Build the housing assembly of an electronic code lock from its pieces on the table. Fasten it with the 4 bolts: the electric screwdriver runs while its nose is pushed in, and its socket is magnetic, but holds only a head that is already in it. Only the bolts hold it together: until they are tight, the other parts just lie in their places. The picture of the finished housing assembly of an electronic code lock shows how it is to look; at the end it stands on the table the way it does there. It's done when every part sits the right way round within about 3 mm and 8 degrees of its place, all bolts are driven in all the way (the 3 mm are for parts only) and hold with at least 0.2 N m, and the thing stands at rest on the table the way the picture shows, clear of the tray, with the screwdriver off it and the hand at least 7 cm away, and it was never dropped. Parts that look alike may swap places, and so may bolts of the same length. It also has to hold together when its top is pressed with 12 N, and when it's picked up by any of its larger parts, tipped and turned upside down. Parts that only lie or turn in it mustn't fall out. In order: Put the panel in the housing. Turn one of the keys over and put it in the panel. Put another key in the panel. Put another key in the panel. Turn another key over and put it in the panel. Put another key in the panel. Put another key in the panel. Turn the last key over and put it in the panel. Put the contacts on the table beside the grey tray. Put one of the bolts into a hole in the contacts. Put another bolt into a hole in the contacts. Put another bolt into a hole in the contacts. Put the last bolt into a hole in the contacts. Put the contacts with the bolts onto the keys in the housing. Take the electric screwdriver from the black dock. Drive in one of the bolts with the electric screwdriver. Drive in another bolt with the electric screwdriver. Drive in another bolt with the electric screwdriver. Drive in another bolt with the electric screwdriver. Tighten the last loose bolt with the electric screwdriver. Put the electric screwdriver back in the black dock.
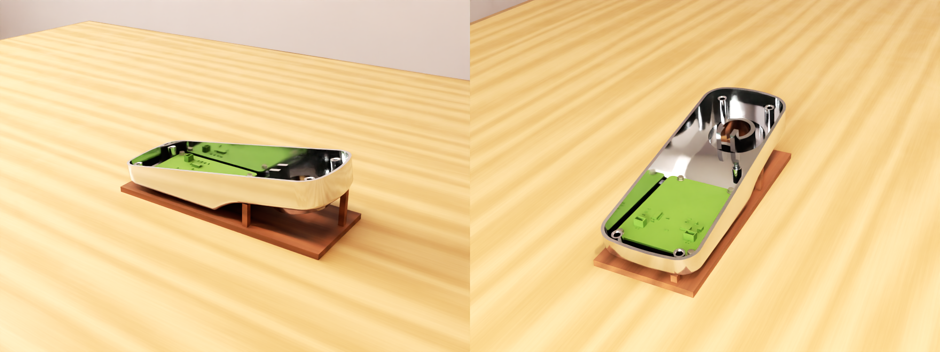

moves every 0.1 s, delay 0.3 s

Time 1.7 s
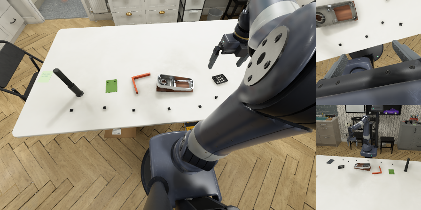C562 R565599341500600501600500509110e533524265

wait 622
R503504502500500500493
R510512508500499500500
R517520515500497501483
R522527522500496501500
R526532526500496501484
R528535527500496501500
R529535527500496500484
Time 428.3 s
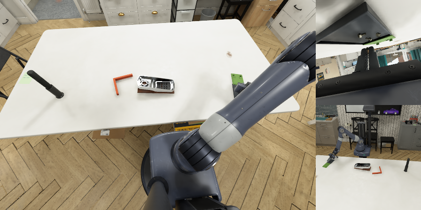C562 R637661372542552574412504547006e589553310

R497498507487492498500
R498499505490493498500
R497499504492493499500
R497499504492494499500
R498499505491493499500
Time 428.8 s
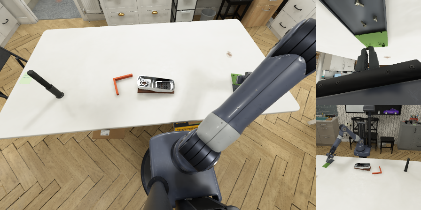C562 R636658379533572560406524523006e580547310

R498499506490492499500
R497499508487489499500
R496498510484486499500
R496498513480481500500
R495497519476474501500
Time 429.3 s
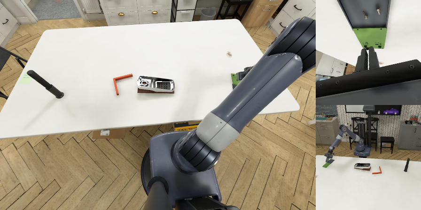C562 R635657383527581552404529505006e579547312

R495495522474470503500
R494494522476470506500
R495495519480473507500
R496501513486481506500
R496507508492488504500
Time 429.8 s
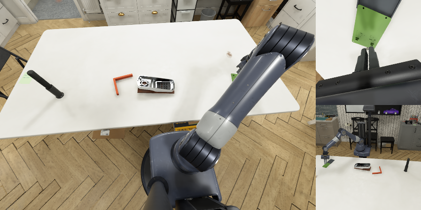C562 R632656393507597522414517452006e580556322

R498505503497494502500
hold
hold
hold
hold
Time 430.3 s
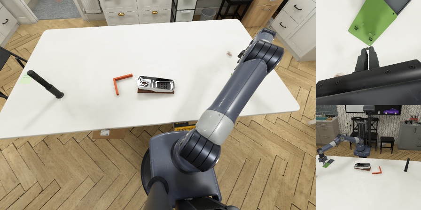C562 R630657399496600503429499429006e584574332

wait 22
R498502500501500501500
R496511502504500504500
R494518503506500507500
R495517502506500506500
R497513501504500503500
R498506500
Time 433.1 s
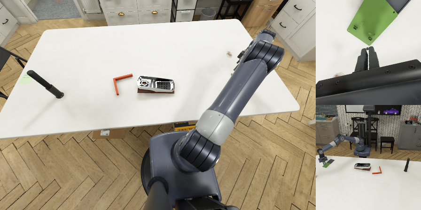C562 R630659399493600506429500429006e585575332

R499502499
hold
hold
R500499500498500498500
R500500500495500495500
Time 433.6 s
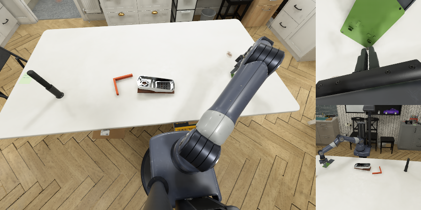C562 R628665400487599512429500429006e586577332

R499500500492500492500
R499500500490500489500
R498501500489500489500
R498501500491500491500
R499500500494500493500
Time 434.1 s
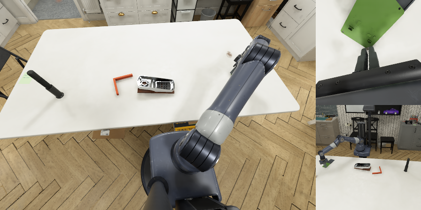C562 R628666400494600505429499429006e584578334

R500499500496500496500
R500500499498500498500
hold
hold
hold
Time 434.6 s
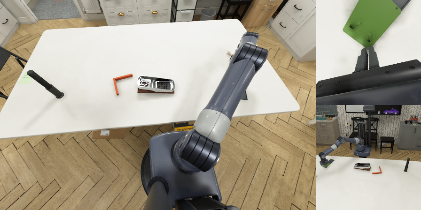C562 R628666401509599490429499429006e580581339

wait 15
R499499499500500500506
hold
hold
hold
R500497499
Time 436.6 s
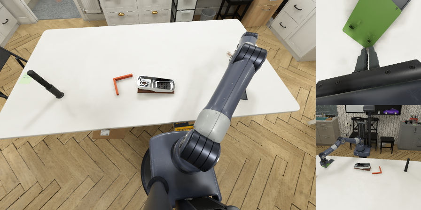C562 R628667401509599490429499429011e580582339

R500490499
R500483500
R500480500
R500480499
R500488499
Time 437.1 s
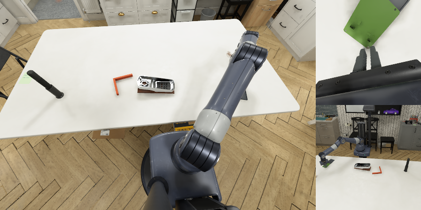C562 R628664401509599490429499429012e580581339

R499496499
hold
hold
hold
hold
hold
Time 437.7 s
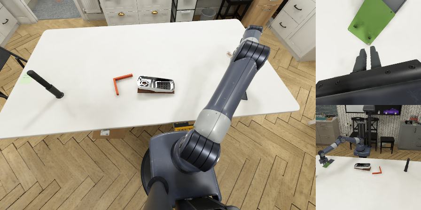C562 R628658401509599490429499429012e579578338

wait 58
R500499497499497500500
R501498493496487502500
R501497489492477503503
R502497484488468505500
R502496481485462507503
R502496479484459509500
R501496480484459511500
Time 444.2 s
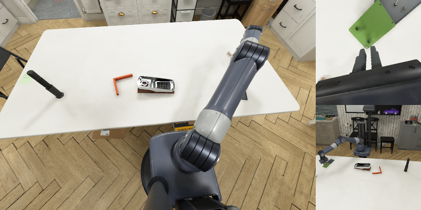C562 R628658398510598484449491415015e579578338

R502497480483459514500
R502497480483461515504
R502497480483462516500
R502496480483462518500
R502496480483463521500
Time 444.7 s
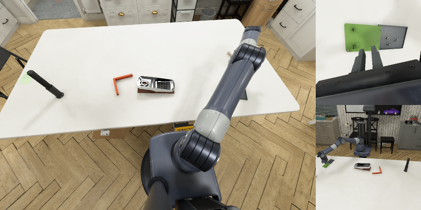C562 R630656387511592462526460412021e580582340

R502496480483464522503
R502497479482464523500
R502497480482466524500
R502498481482468526500
R501501482484472524500
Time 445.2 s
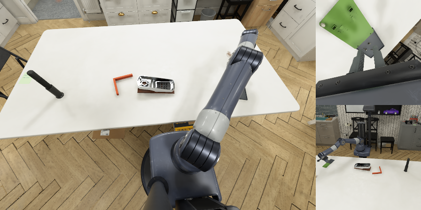C562 R631655376514581443587463468024e580585341

R501509488490482516500
R501513493494491509505
R500509497
R499503498500499501497
hold
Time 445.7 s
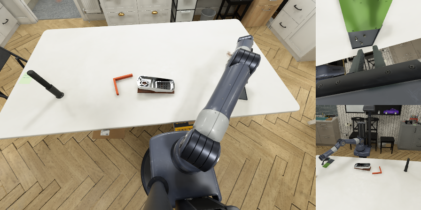C562 R632657368515570430598498520025e581589341

hold
R500499500
hold
hold
hold
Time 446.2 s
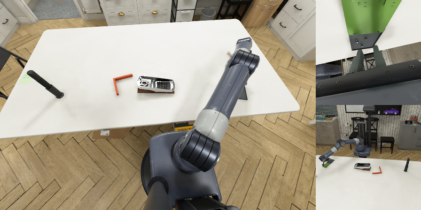C562 R632659368515569429598500522026e581590342

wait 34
R500501499500500500497
R500509497500500499496
R500517495500500499508
R500516495500500500497
R500510497
R500505498
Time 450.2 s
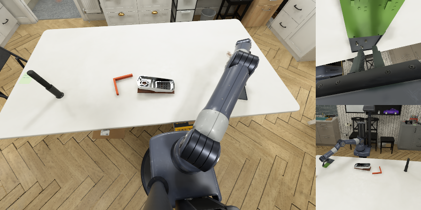C562 R632662367516569429598500521022e581591342

R500501498500500500497
R500499499
R499499499500500500497
hold
R500499500501500500497
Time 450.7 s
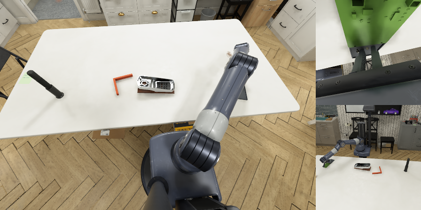C562 R633666366516569429598500521016e582593342

R500499500
R500499499500500500497
hold
hold
hold
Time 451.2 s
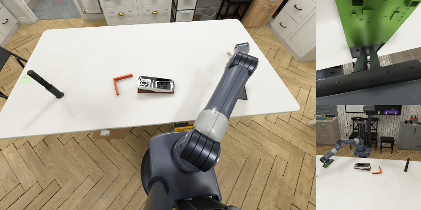C562 R633666366515569429598500521007e582593342

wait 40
R500494499502500500500
R500484500504500500500
R502479503513501502500
R506482507526501505500
R508486509536501506500
R508489510539501507500
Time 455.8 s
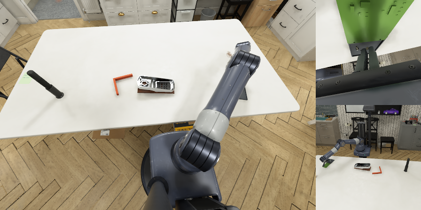C562 R633663366515571431598500521007e581589341

R508491511540501508500
R508492511538501508500
R507495509532501506500
R505503506522501504500
R502507504512500502500
